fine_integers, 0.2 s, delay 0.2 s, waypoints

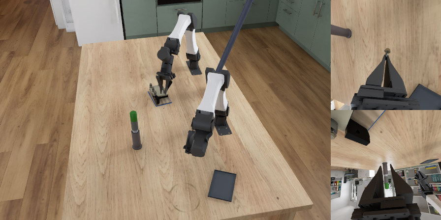R 326 115 109, 32 62 -72, -91 40 -5, 22. L 271 507 94, 28 -42 -86, -88 24 -41, 4. Camera 510 1535 1064, -11 -79 -60, -99 16 -4
32649,11513,10947,-13458,20196,4817,2241,27060,50717,9395,17466,-24635,8232,443

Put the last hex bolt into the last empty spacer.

30958,19889,11947,-14299,17180,6012,2241,27922,43489,10395,18679,-22045,10233,0
